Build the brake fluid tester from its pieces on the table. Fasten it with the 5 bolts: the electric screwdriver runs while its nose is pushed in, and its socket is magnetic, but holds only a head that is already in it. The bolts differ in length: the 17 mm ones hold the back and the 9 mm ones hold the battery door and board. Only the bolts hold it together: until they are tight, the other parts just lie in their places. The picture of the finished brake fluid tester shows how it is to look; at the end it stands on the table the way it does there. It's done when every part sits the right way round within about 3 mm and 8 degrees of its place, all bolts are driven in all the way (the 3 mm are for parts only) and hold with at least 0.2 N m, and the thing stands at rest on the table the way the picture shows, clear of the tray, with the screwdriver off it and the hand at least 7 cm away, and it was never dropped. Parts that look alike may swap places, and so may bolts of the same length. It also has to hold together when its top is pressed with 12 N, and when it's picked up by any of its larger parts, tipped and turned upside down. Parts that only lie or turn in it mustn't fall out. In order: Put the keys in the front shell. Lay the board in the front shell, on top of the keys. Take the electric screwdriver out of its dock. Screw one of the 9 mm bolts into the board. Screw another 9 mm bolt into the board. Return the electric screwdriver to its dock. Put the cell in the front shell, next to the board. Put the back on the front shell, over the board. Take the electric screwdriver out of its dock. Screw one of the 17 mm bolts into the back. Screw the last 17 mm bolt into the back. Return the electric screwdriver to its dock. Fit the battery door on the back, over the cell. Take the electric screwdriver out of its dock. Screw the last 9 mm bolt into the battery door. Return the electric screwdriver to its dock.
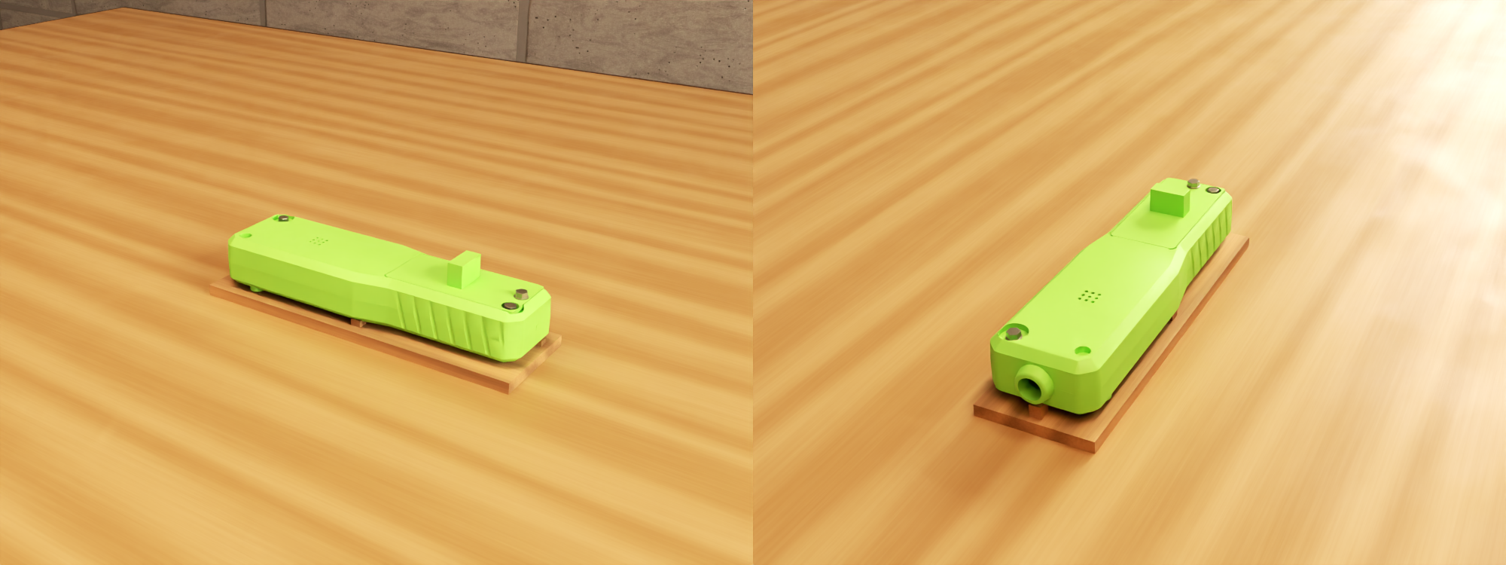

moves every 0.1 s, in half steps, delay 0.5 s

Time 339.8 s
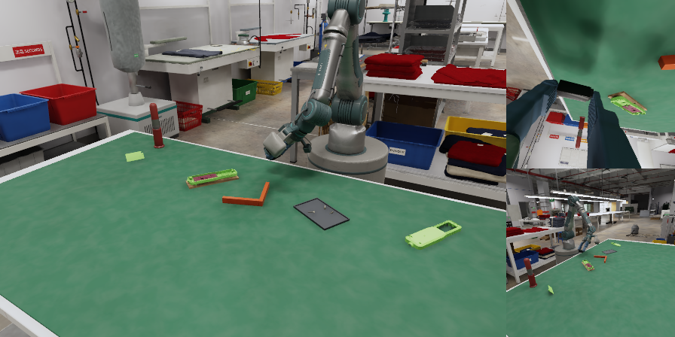C525 R510630552443572539437492423052e575504572

hold
hold
hold
hold
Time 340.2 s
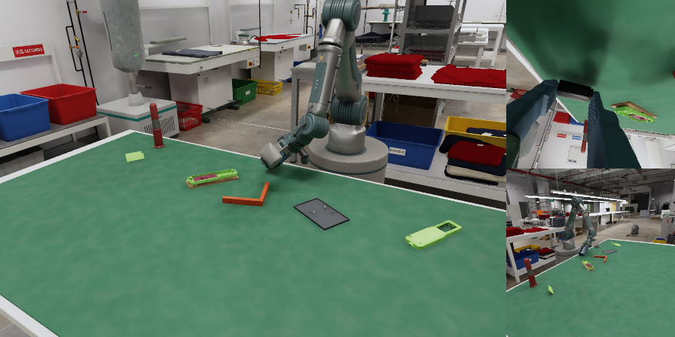C525 R510636552443571541435491424052e571508566

R499498502501502498500
R500502500
R500506500
R502508501
R502508501
R502506501
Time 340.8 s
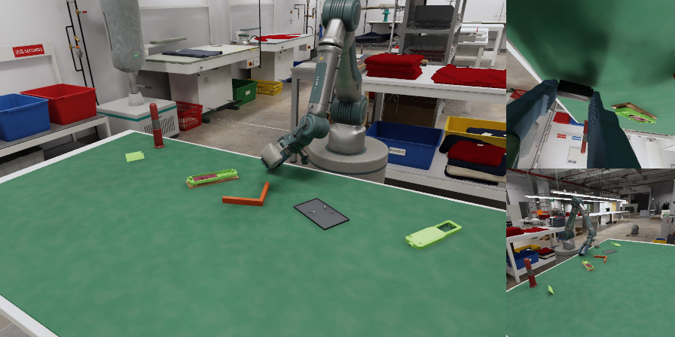C525 R510636552444572541435492425052e571508566

hold
R502500501
R503500499
R502502501
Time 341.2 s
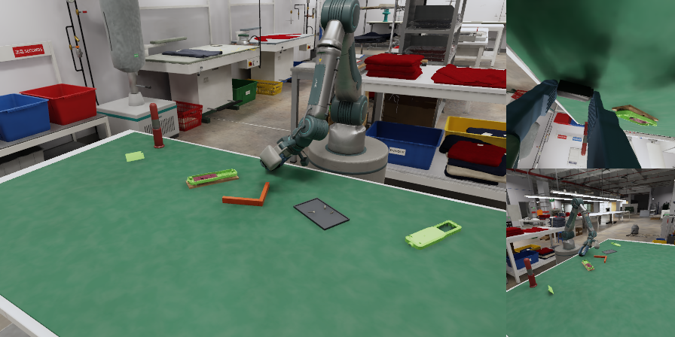C525 R509638552444572541434492425052e570509564

hold
R501500503
R501500503
R501502503
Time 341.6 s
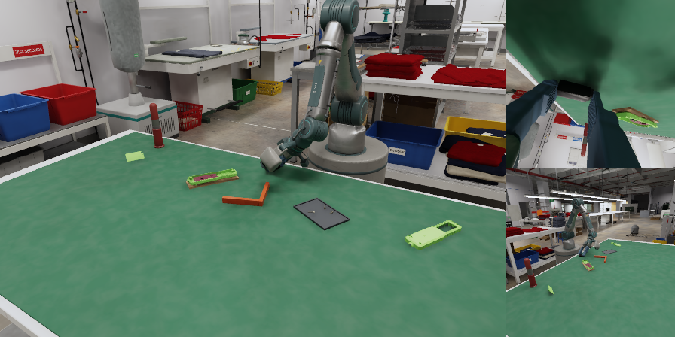C525 R510639552444572541434492425052e570509563

R502496501
hold
hold
R501498503
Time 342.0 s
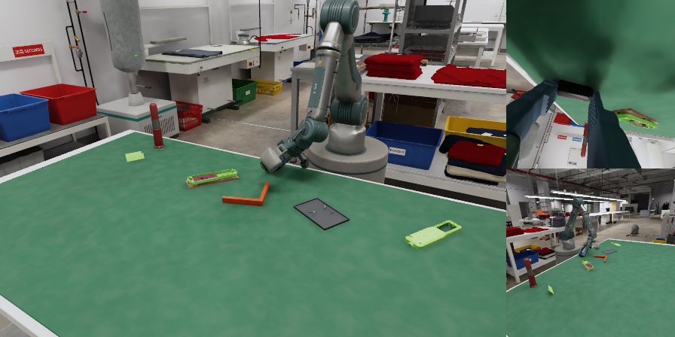C525 R510640552444572541434492425052e569509563

hold
hold
hold
hold
